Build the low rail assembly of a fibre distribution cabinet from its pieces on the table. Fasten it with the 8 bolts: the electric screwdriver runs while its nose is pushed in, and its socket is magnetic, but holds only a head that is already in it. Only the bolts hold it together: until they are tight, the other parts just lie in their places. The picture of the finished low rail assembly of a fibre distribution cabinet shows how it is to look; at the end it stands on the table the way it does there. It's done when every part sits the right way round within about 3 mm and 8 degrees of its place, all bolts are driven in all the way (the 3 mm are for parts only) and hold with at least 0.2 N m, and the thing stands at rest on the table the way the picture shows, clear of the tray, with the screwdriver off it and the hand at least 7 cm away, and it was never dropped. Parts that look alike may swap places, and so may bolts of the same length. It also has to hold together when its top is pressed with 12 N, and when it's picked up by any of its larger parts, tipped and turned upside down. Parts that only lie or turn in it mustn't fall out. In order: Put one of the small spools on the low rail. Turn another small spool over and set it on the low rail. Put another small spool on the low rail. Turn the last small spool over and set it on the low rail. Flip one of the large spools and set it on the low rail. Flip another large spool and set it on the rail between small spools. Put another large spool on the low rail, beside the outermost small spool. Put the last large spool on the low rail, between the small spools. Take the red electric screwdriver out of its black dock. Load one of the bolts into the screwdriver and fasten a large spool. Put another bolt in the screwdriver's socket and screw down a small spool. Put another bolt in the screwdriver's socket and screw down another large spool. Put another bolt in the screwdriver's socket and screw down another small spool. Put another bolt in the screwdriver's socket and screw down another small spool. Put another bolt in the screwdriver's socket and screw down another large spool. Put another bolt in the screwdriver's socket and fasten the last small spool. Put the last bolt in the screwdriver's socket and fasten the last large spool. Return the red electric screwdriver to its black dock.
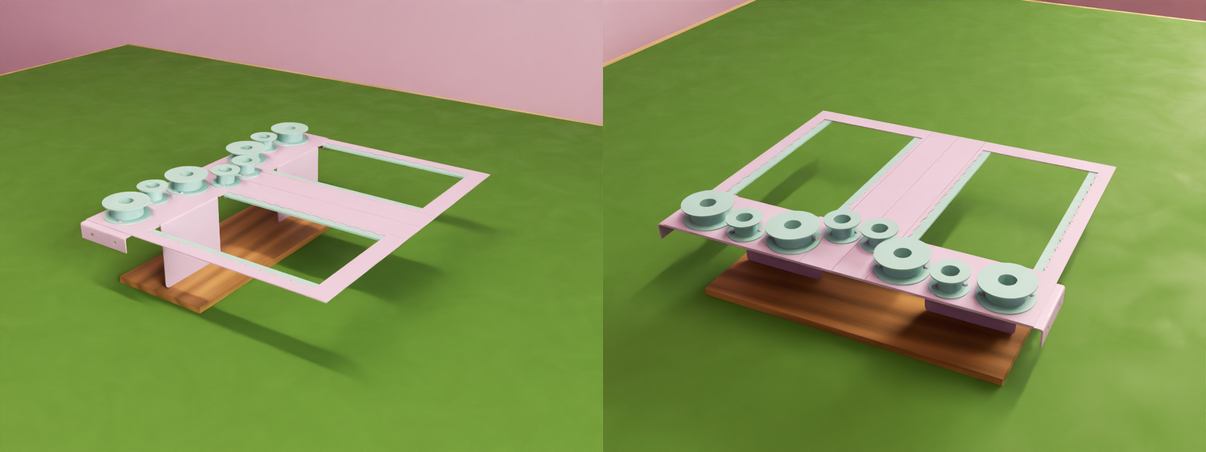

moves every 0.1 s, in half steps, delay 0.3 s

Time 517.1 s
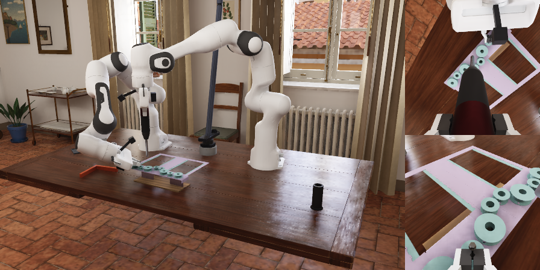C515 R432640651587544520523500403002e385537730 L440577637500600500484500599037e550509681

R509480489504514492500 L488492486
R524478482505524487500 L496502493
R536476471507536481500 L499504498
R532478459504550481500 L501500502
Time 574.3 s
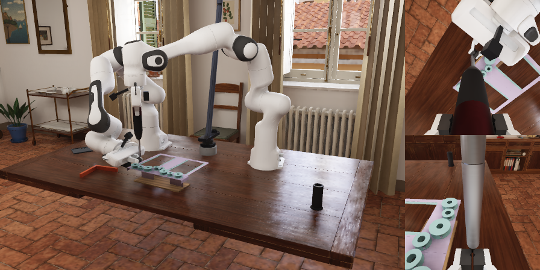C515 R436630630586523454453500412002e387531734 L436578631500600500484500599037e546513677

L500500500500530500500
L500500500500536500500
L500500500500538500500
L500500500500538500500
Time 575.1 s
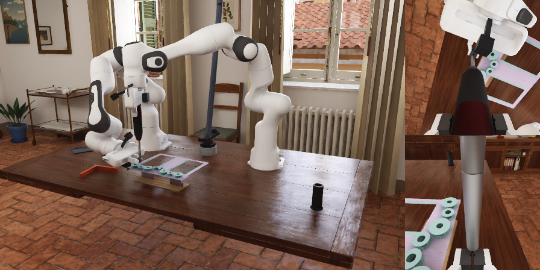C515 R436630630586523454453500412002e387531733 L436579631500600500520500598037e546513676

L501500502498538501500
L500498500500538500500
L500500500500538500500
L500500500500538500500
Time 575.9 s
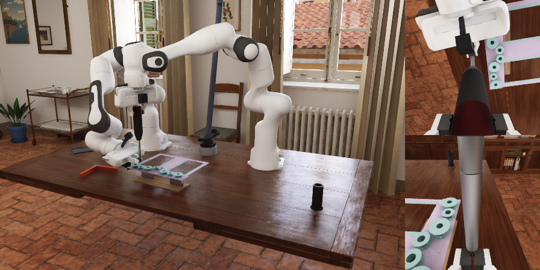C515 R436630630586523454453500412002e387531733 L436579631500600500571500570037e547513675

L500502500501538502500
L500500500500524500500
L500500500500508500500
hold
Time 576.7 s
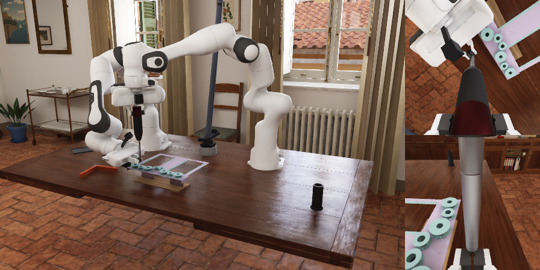C515 R436630630586523454453500412002e387531733 L436579630500600500592500540037e547513674

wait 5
L500500500500504500500
L500500500500518500500
L502500499500532500500
L502500499500538500500
L502500499500538500500
L500500500500538500500
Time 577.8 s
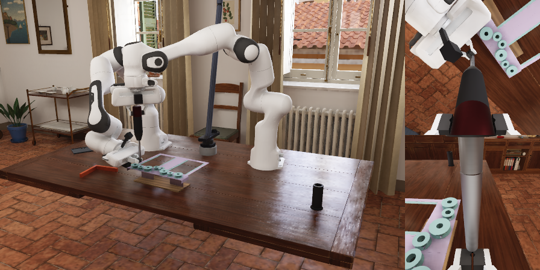C515 R436630630586523454453500412001e387531733 L436579630500600500597500524037e547513674

L500500500500538500500
L500500500500538500500
L501500502500538500500
L500500500500538500500
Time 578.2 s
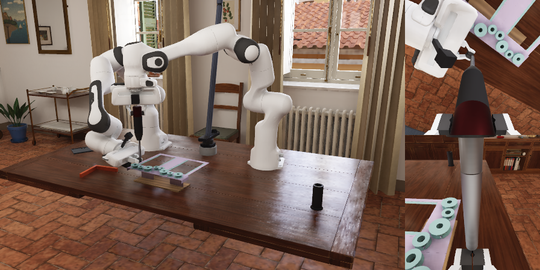C515 R436630630586523454453500412001e387531733 L436579630500600500600500499037e548513673

L500498500500534500500
L500498500500520500500
hold
hold
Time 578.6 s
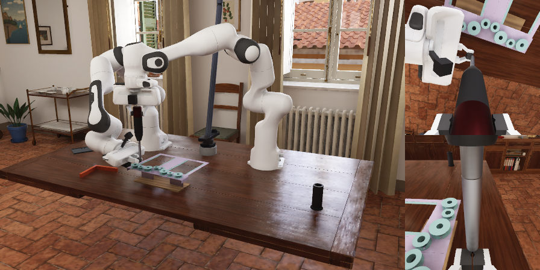C515 R436630630586523454453500412001e387531734 L436579630500600500596500471037e548513673

hold
hold
hold
hold
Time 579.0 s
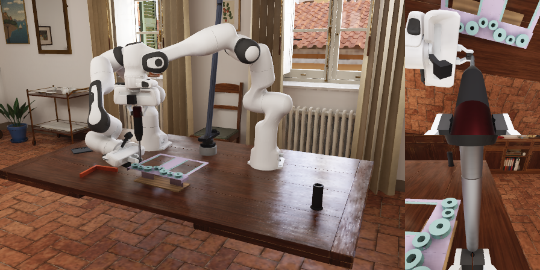C515 R436630630586523454453500412001e387531734 L436579630500600500595500468037e548513673

hold
hold
hold
hold
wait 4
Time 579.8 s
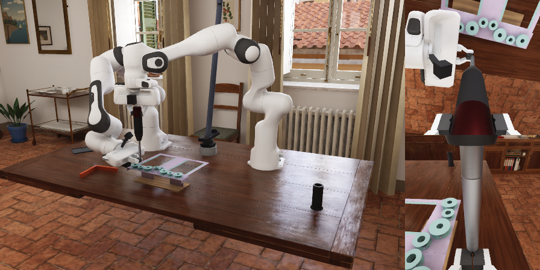C515 R436630630586523454453500412001e387531734 L436579630500600500595500468037e548513673

hold
hold
hold
hold
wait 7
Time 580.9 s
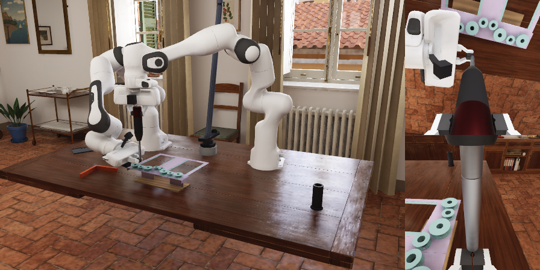C515 R436630630586523454453500412001e387531734 L436579630500600500595500468037e548513673

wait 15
R500502500500500500514
R500502500500500500510
hold
hold
L500496500
R497498502 L500494500
R493498504 L500492500
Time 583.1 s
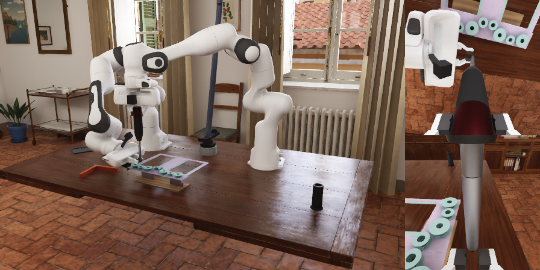C515 R436630630586523454453500412011e387532733 L436579630500600500595500468037e548513673

R487498506 L500490500
R481498511 L501488502
R473500521503500501500 L504488502500496500500
R466502532507502503500 L508490502500488500500
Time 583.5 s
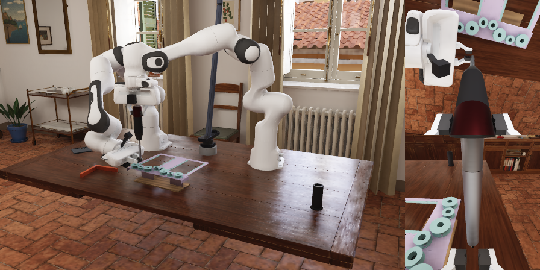C515 R435630631586523454453500412011e386531734 L436579630500600500595500468037e548513673

R457506546513502505500 L518500502500474500500
R448510562517504508500 L529508504500462500500
R437514574523504509500 L543516510500450500500
R431514583527506511500 L551522511500440500500
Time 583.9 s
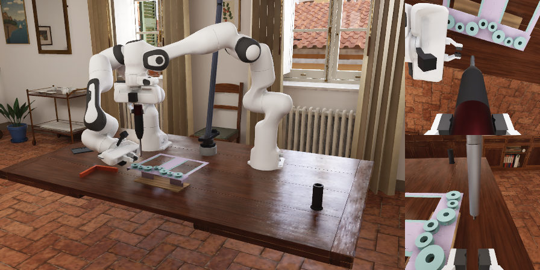C515 R426631640584528454451505413011e386527739 L439578631500600500598500482037e550512674

R430514589528506513500 L554524512500436500500
R434514591528506513500 L554524512500436500500
R434516588526508514500 L554522512502438499500
R433516587526508514503 L550522510502442499500
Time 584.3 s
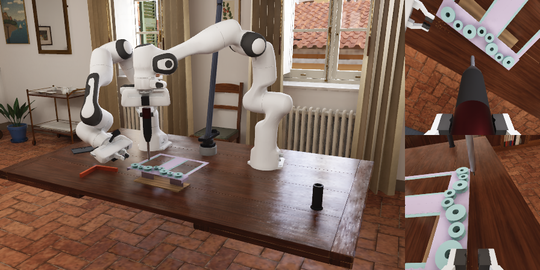C515 R414634655580541456447515417011e390518748 L448583633500600500598500521037e556507681

R437516589526510514500 L539520507499456498500
R439516592526510514500 L527520508499470498500
R442514593526510514496 L517514503500482500500
R437514593527512515500 L508510502502492499500
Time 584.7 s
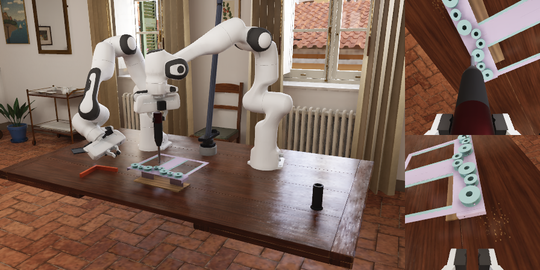C515 R399637674572556460439525425014e395511756 L459588635500600500580500559037e562503687

R435518593526512516500 L502506499
R431520590525512515500
R431518590525514515500 L497500499
R431514590525514515500 L498498501
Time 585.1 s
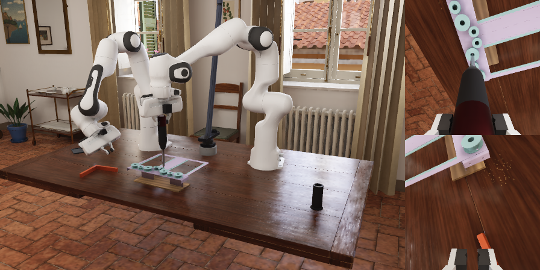C515 R386640694562570465430531436010e399507763 L461591636500600501575499566037e563503687

R434514591523514516500
R434516588523516516500
R436516587521516517500
R435516585521516517500
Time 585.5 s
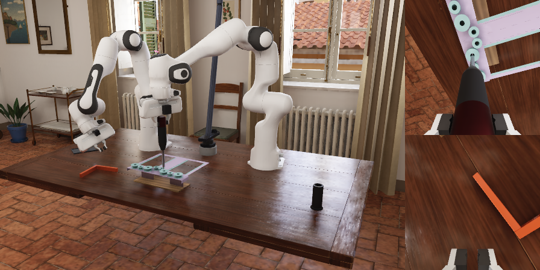C515 R370644716550582472419533452010e401505768 L461592636500600501575500566037e562503687

R434514588521516517500
R434514588520516518500
R432512589520518518500
R431514590520518518500
